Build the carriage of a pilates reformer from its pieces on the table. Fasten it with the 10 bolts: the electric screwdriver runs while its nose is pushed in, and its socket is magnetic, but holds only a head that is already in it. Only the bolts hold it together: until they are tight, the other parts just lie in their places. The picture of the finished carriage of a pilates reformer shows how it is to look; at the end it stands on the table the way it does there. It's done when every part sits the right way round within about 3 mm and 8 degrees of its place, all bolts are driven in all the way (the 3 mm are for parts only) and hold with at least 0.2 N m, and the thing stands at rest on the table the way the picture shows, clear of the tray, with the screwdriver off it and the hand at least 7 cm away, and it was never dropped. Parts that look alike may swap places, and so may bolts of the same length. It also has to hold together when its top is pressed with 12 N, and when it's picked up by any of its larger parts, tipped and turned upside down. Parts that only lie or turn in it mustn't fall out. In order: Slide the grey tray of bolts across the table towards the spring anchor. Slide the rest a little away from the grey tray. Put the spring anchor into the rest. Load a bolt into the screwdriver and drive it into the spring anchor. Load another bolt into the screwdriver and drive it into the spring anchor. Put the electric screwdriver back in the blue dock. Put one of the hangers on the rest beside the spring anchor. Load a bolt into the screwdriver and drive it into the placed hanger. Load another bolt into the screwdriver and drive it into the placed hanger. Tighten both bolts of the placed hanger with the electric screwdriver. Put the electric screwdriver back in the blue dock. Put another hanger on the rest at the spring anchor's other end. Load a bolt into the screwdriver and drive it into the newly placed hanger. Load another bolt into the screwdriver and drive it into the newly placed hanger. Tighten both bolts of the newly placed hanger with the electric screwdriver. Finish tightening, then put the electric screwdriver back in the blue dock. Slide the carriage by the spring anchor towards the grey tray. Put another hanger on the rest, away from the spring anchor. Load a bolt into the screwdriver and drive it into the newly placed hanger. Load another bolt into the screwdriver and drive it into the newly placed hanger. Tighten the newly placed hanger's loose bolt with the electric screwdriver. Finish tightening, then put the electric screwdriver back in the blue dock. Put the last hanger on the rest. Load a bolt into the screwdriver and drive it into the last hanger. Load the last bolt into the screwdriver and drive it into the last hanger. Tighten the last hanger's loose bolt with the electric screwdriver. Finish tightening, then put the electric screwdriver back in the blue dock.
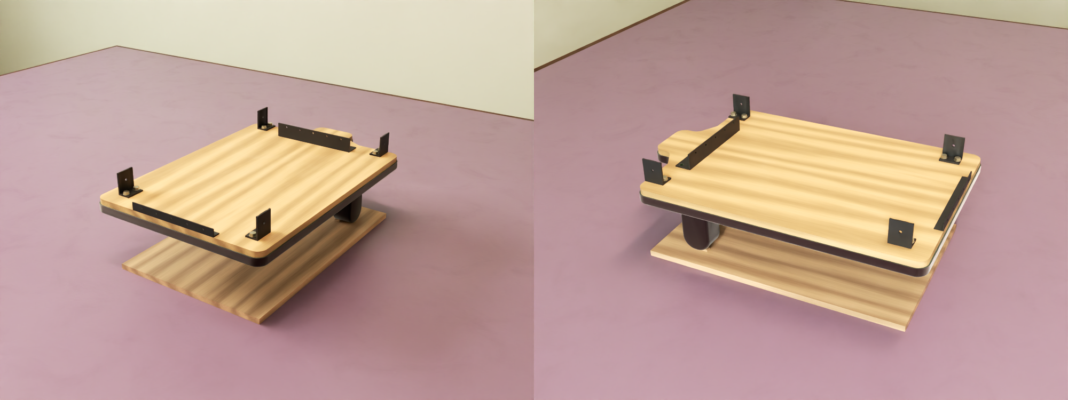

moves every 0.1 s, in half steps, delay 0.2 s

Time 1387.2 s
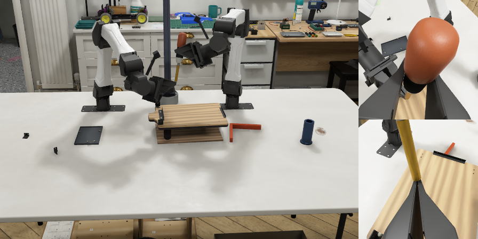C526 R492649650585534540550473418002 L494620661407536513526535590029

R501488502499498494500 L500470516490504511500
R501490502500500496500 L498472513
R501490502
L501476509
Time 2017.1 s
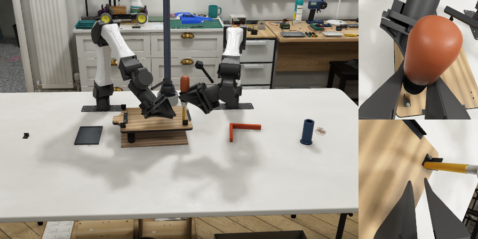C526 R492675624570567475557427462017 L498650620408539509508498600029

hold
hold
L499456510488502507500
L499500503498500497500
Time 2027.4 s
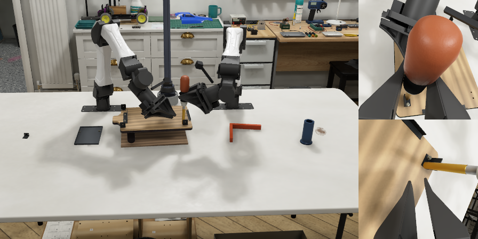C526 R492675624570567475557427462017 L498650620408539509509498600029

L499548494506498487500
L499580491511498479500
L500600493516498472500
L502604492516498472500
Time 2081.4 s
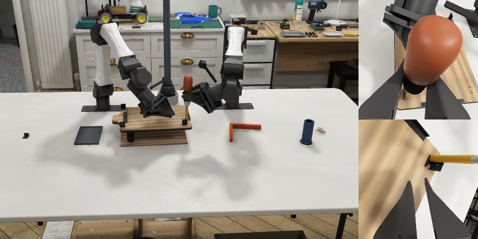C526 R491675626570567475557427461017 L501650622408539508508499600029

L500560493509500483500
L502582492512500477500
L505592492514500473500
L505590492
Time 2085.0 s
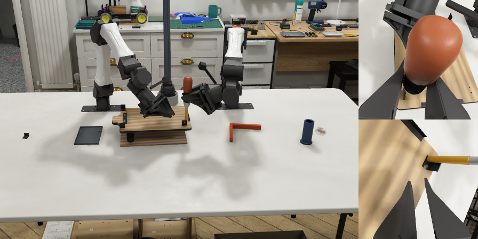C526 R491675627570567475557427461017 L500651621408539509508497600029

hold
hold
hold
hold
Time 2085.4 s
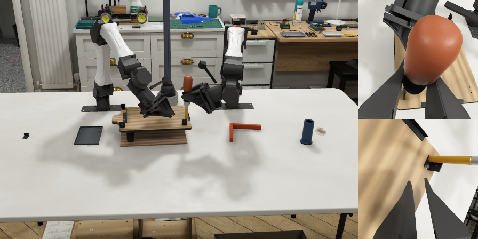C526 R491675627570567475557427461017 L500650622408538508508498600029

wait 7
L497456507
L498496501493500497500
L500546493503500486500
L502574492508498479500
L505592492512498474500
L506594494513500471500
L506588494512500474500
L503532501502500487500
L501464509489502504500
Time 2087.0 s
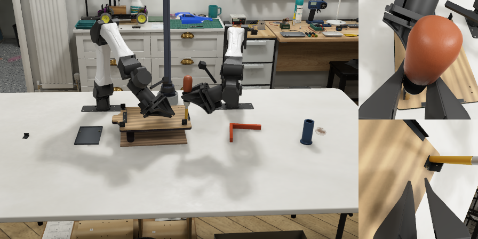C526 R491675627570567475557427461017 L500652621409540508508497600029

L500444512485502509500
L500442512482502508500
hold
hold
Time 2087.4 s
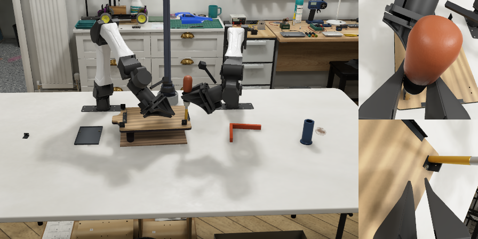C526 R491675627570567475557427461017 L500650621408539509508498600029

L499450510
hold
hold
L499452510
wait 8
L499454510
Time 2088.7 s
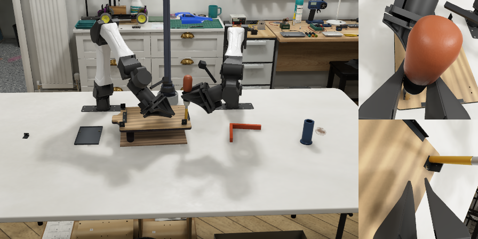C526 R491675627570567475557427461017 L500651622408539508508498600029

L499492503493500500500
L500542496502500487500
L502576492508498479500
L505596492513498471500
L508602493515498470500
L508598493513500471500
L504542500502500485500
L500470504490502503500
L499444510485502509500
L499442510483502510500
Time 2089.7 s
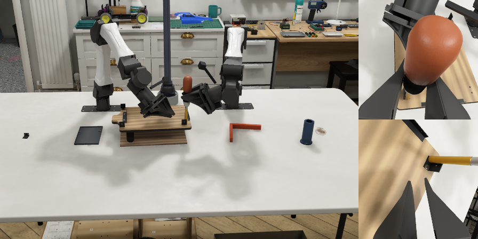C526 R491675627570567475557427461017 L500652621409540508508497600029

L499444510
hold
hold
hold
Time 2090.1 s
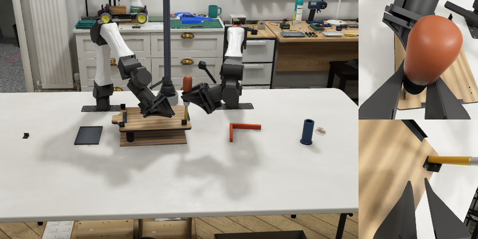C526 R491675627570567475557427461017 L500650622408538509508498600029

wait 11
L500480504489500502500
L501532497500500488500
L504570495508498479500
L506594494511498472500
L509604495514498469500
L509602495
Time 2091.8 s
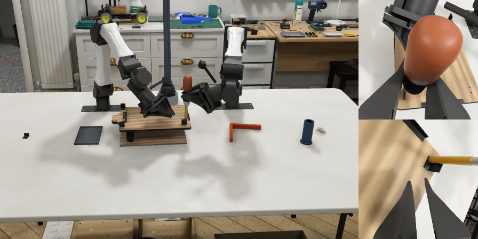C526 R491675627570567475557427461017 L500651622408539508508498600029

L506558499507500480500
L501482506493502500500
L500446512485502509500
L500440512483502510500
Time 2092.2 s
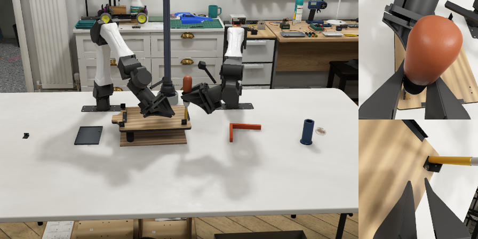C526 R491675627570567475557427462017 L500652621408539508508498600029

L500444512
hold
hold
hold
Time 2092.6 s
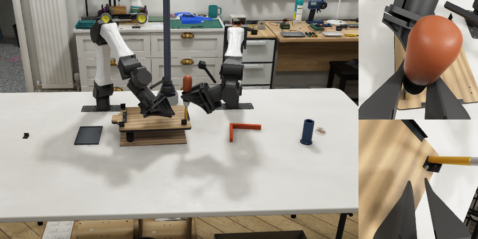C526 R491675627570567475557427462017 L500650622408538509508498600029

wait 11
L501470506488500503500
L503520498499500491500
L506562494508498482500
L508588493512498474500
L508602493516498467500
L509602495
L508570498509500476500
L503496505495500496500
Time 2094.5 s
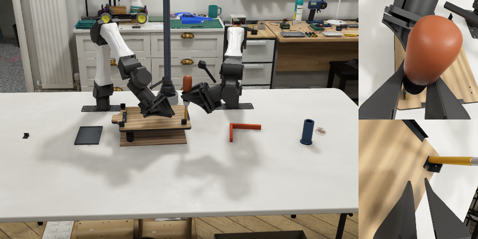C526 R491675627570567475557427462017 L500652621408539508508498600029

L499446510486502508500
L499438510483502510500
L499442510
L501444509
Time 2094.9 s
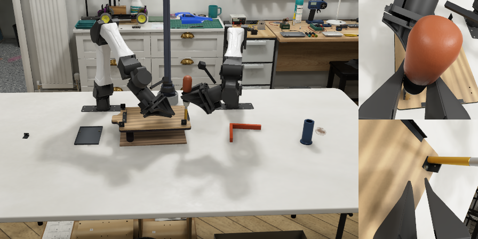C526 R491675627570567475557427462017 L500651622408539509508498600029

hold
hold
hold
hold
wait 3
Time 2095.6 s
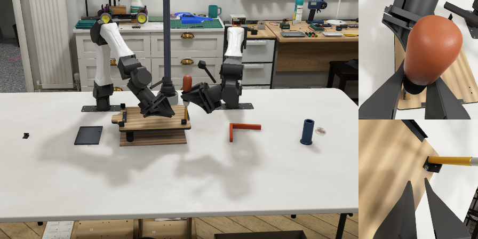C526 R491675627570567475557427462017 L500650622408538509509498600029

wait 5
L500454507
L501494502493500497500
L502546496503498486500
L506580494509498476500
L509604495514498469500
L510610494516498467500
L509602495
L505540501502500485500
L501468506489502504500
L501444509485502509500
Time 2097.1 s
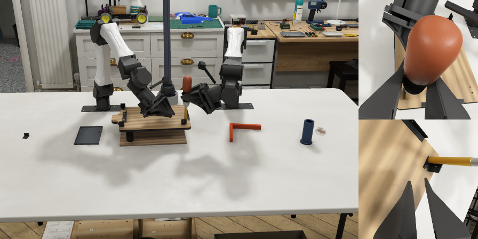C526 R491675627570567475557427462017 L500652621409539509508497600029

L502442511482502508500
L501446509
hold
hold
